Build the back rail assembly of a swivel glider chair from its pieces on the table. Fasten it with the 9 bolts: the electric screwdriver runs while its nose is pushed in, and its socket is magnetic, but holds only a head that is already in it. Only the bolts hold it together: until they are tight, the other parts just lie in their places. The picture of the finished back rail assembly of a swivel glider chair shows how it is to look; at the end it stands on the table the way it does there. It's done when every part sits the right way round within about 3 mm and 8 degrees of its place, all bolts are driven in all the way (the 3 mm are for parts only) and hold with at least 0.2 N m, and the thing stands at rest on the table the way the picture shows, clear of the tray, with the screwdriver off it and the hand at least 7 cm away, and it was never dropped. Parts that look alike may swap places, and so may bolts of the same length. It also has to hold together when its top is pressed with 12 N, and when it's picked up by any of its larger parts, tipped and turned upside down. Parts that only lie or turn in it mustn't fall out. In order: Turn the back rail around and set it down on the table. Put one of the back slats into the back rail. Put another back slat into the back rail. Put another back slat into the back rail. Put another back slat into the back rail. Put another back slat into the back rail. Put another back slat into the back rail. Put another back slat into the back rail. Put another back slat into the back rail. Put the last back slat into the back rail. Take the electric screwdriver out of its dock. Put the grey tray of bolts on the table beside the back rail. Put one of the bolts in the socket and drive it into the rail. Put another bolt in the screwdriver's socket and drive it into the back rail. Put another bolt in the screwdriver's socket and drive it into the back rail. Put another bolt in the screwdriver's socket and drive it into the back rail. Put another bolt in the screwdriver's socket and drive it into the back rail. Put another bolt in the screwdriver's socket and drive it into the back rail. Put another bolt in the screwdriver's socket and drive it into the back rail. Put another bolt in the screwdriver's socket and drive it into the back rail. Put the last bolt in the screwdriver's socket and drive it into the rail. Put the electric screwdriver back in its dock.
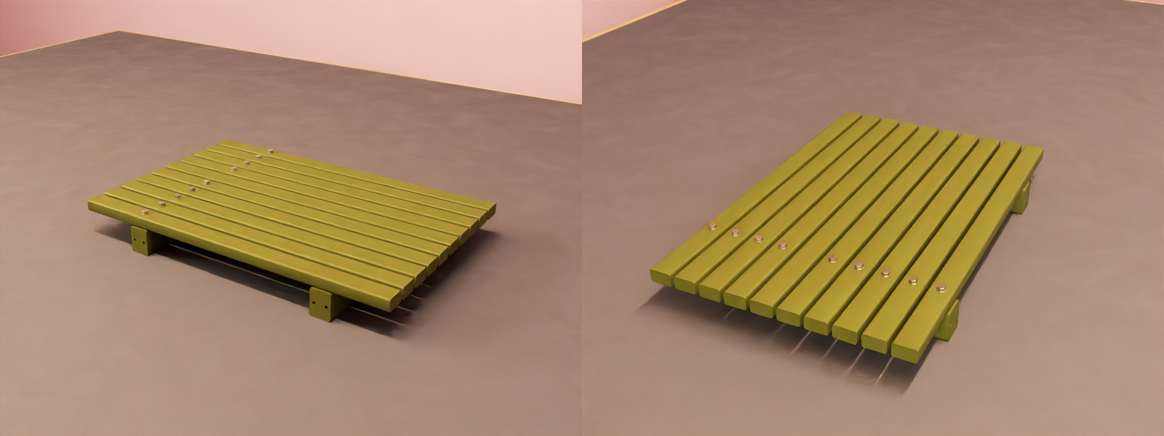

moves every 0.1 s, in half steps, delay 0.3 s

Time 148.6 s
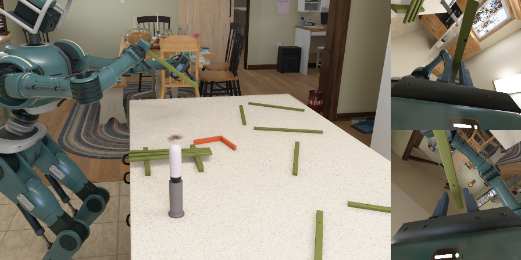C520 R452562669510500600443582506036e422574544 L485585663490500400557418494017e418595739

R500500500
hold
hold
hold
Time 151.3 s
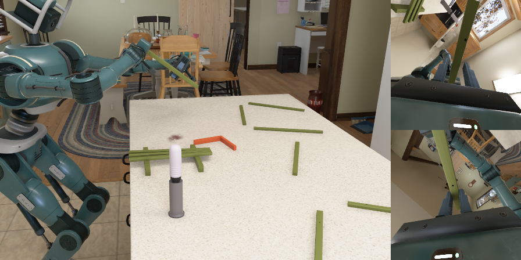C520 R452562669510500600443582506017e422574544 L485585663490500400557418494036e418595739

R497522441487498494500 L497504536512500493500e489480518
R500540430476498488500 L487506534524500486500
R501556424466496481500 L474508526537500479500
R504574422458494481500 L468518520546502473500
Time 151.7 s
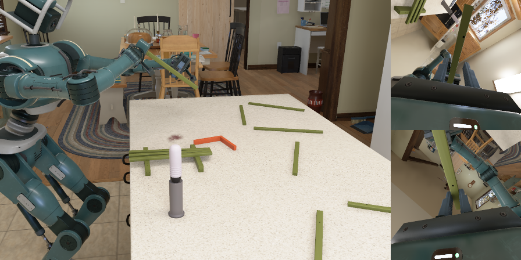C520 R451563663510502599443582504017e420574539 L485586667490502400556418493036e418595740

R506578421454492480500 L466514518552502468500
R505576419452490479500 L462514517556504469500
R506576415452488479500e472470474 L462512519558506470500
R505576417451488481500 L465512522557510472500
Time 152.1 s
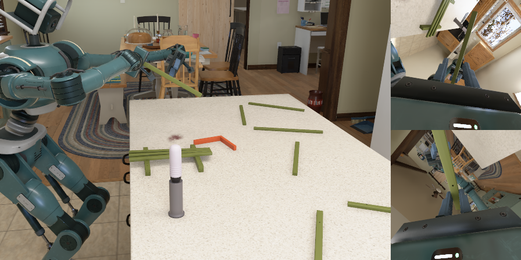C520 R452576647509525597454587482017e412570527 L480588673492529404543415471036e413587746

R505576417451486481500 L465512524557512474500
R504574416453482483500 L463512523556512475500
R504572414454480486500 L463508523556514475500
R503574412454480488500 L464506526558514478500
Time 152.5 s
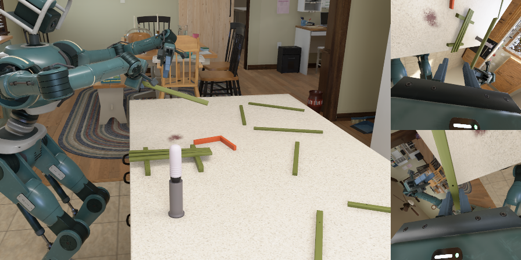C520 R453593628508556582470580448017e406564521 L472591677500567426522427435036e409578751

R503574412454478488500e494486498 L466506526557514482500
R506574408451476489500 L467504524556516484500
R506570408453476492500 L470504521549514488500
R503572410454474494500 L477502515536510491500e508480492
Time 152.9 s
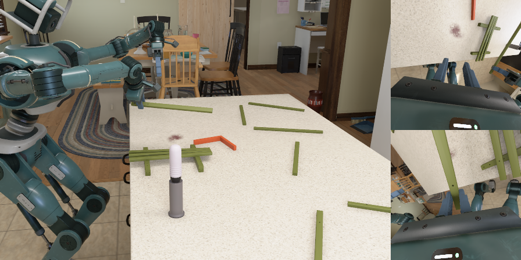C520 R454609609505580559488559420017e403563519 L464593683509591460503460408036e408573751

R502570414455476497500 L487500509522506495500
R504566422459478499500 L495500505511504499500
R504566431465480501500
R502560455477486500500
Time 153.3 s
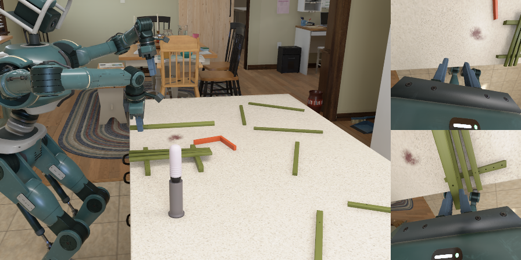C520 R455625588503596528509527404017e403562519 L457594687517598494491496400036e410568749

R500552475486492498500 L500500500
R500538492
R502522501
R501510502
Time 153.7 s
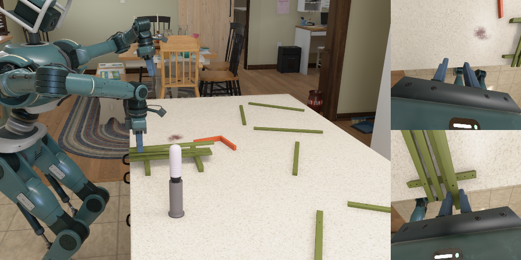C520 R455640574500600503523503403017e405564520 L457594688517598499490501401036e411567748

hold
hold
hold
hold
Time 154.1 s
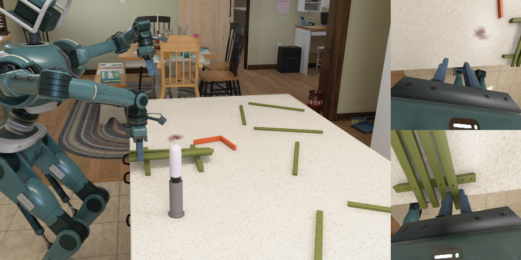C520 R456646572501600500524500403017e407566521 L457594688517598499490500401036e410567748

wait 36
R500502500
R500506500500498500500
R500508500
R500510500
R500512500
R500512500
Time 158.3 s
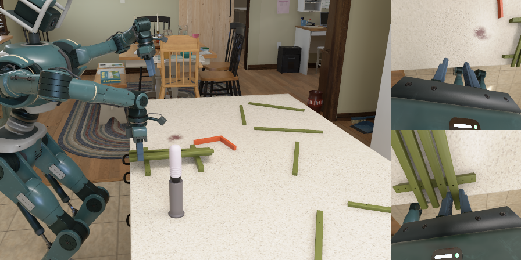C520 R456646573501600500524500403017e407566521 L457594688517598498490500401036e410567748

R500510500500500500500
R499506504499500502500
R499504504
R499504502
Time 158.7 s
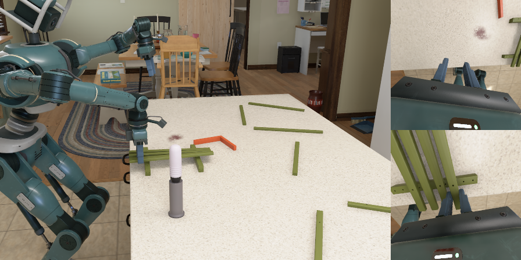C520 R456649573500600500525500403017e407568521 L457594688517598498490500401036e410567748

R499504502
R499504502
R500504500e501496504
R500504500 Le498500499
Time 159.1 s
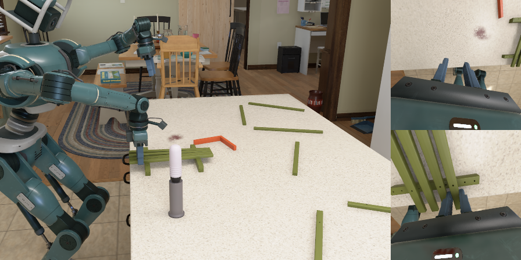C520 R455650573499600500525500403017e408568522 L457594688517598498490500401036e410567748

R500500500500500500500
R500500500499500502500
hold
hold
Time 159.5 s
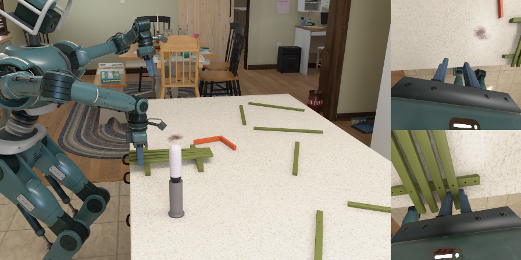C520 R455651573500600500524500403017e408568522 L457594688517598498490500401036e410568748

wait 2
R500500500499500502514
R500500500499498502504
hold
R499500504
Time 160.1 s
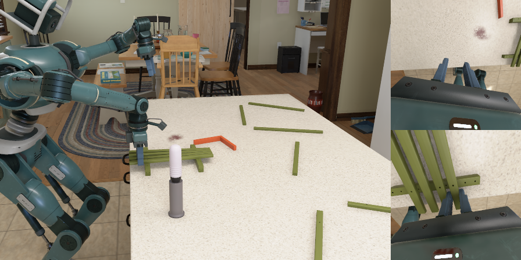C520 R455651573500600500524500403017e408568522 L457594688517598498490500401036e410567748

R498500508
R498500508
R498500508
R498500506
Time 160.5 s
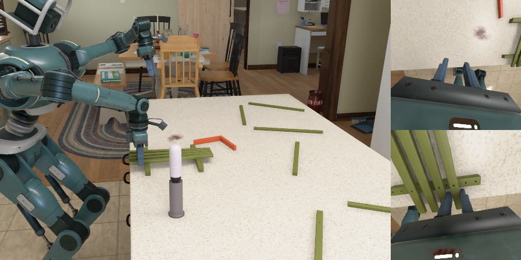C520 R455651574499600500525500403021e408568523 L457594688517598498490500401036e410567748

R499500504
hold
R500498500
R502488501
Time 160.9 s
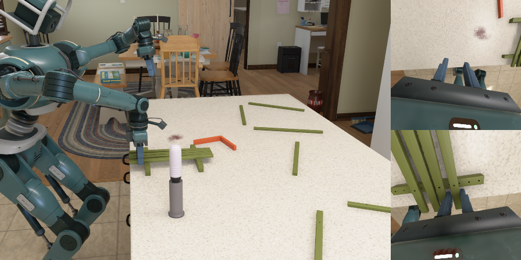C520 R455651575499600500525500403021e409568524 L457594688517598498490500401036e410567748

R502474501500500500515
R500446500
R499416498
R500400500
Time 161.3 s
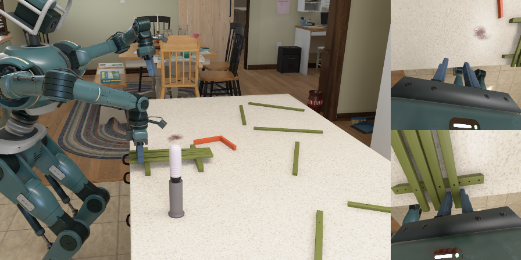C520 R455649575499600500525500403021e409567524 L457594688517598498490500401036e410567748

R499398502
R500432500
R500474500
hold
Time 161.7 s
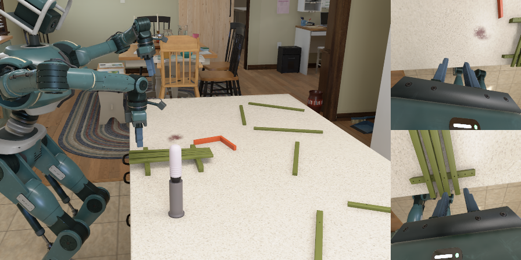C520 R455630575500600500525500403036e406561522 L457594688517598498490500401036e410567748

hold
hold
hold
hold
hold
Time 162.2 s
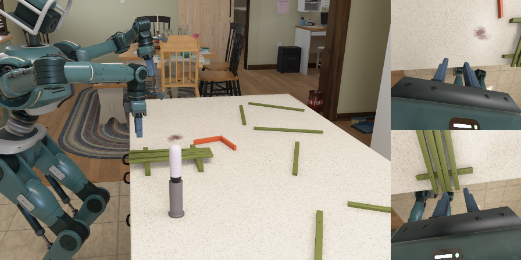C520 R455624575499600500525500403036e404557522 L457594688517598498490500401036e410567748

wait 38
R499494496501502498500
R495482488501506498500
R487462478500512494500e472480480
R480444466501518490500
R475432454501524488500
R470428449501526488500
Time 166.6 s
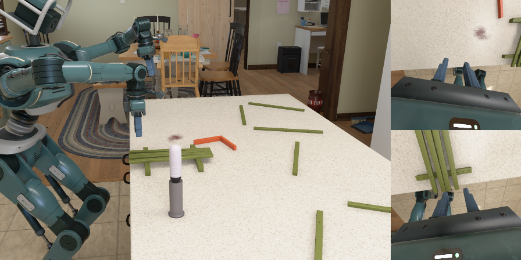C520 R455622574500600500523500403036e403557521 L457594688517598498490500401036e410567748

R469426453501524488500
R471426455501524488500e439486472
R475438460501520490500
R482458473500514494500
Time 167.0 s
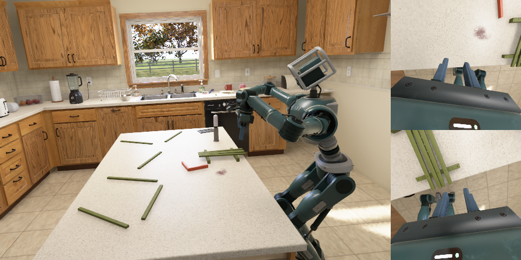C515 R570618700491600501502499600036e632562748 L552604579483598503519500598036e593577514

R510478514500508502500
R503492505500504500500
R500498502
hold
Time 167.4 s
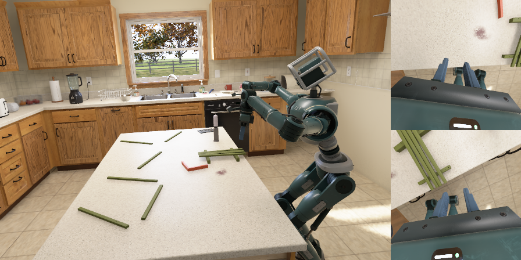C515 R576605708483599503517500599036e644561752 L552603579483598503519500598036e593577514

hold
hold
hold
B500500506
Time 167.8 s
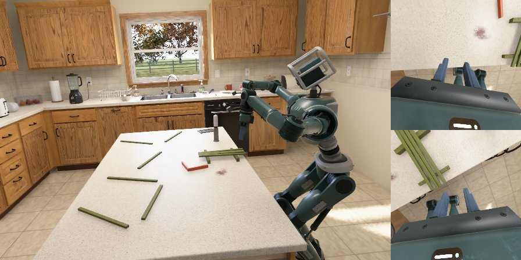C515 R576603709483599503519500598036e644561752 L552604578483598503519500598036e593577514

B500500520
B500500537
B500500551
R500500498 B500500559
B500500558
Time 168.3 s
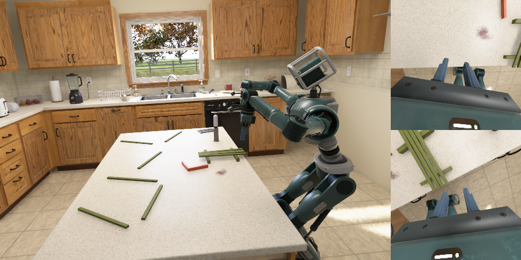C515 R573603705483599502515500599036e641561752 L554603574483598502515500599036e596577512

B500500551
B500500537
B500500518
hold
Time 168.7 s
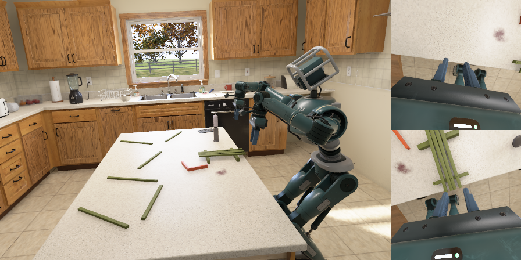C515 R560603687483599499497500600036e620561745 L564604555483598499497500600036e616577502

B500502498
B500505499
B500507500
B500509500
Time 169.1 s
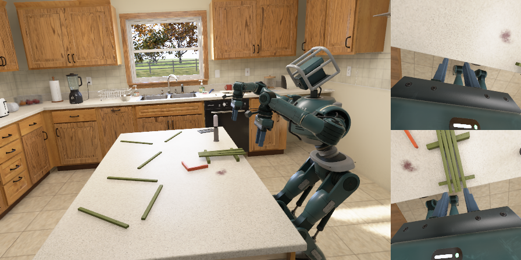C515 R557604682483599499492500600036e611561741 L568603550483598499493500600036e624577498

B500511500
B500513500
B500514500
B500516500
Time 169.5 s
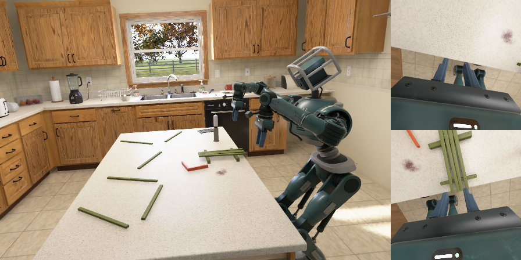C515 R558604679483599498492500600036e612561739 L568603546483598498493500600036e624577496

B500519500
B500520500
B500522500
B500524500
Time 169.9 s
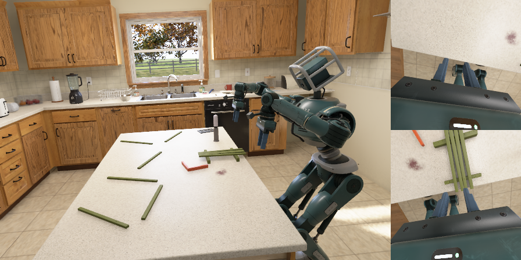C515 R558604672483599498492500600036e612561732 L568603540483598498493500600036e625577489

B500526500
B500527501
B500529501
B500530500
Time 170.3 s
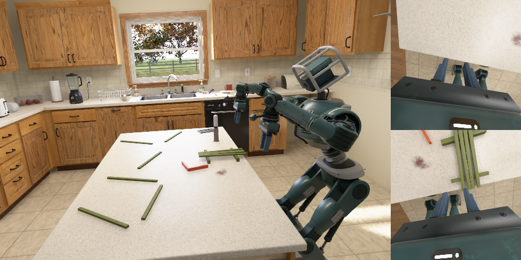C515 R559603662483599498492500600036e613561723 L569603529483598498493500600036e626577480

B500531499
B500532500
B500534500
B500535500
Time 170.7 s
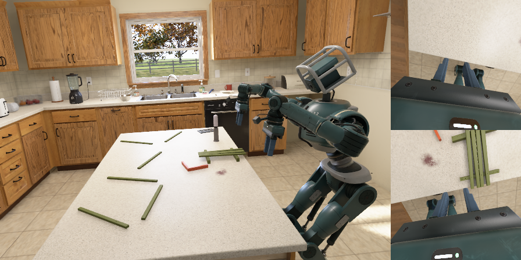C515 R560604649483599498492500600036e614561710 L570603516483598498493500600036e627577467

B500536500
B500536500
B500538500
B500539500
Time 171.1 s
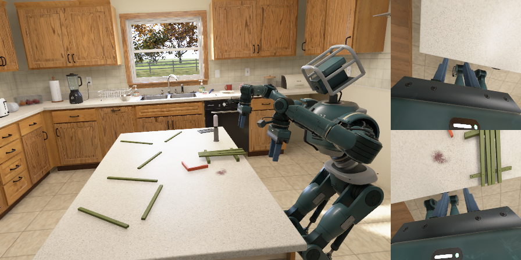C515 R561603633483599499492500600036e615561695 L572604501483598498493500600036e628577452

B500538501
B500538500
B500540500
B500540500
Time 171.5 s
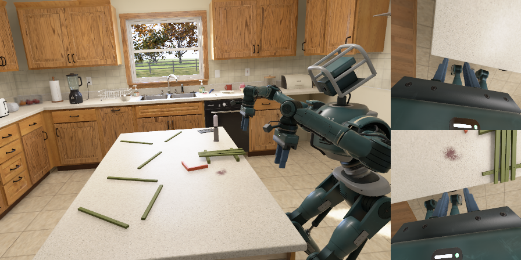C515 R562603616483599499492500600036e617561678 L573604484483598499493500600036e629577435

B500540500
B500540500
B500540500
B500539500
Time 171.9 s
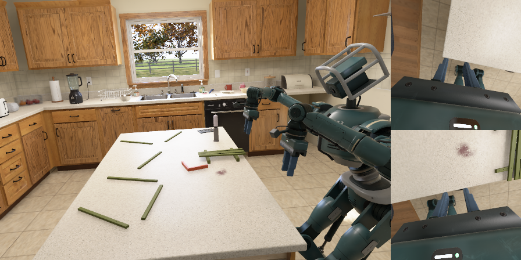C515 R564603599483599499492500600036e618561661 L574604467483598498492500600036e631577418

B500539500
B500539500
B500538500
B500538500
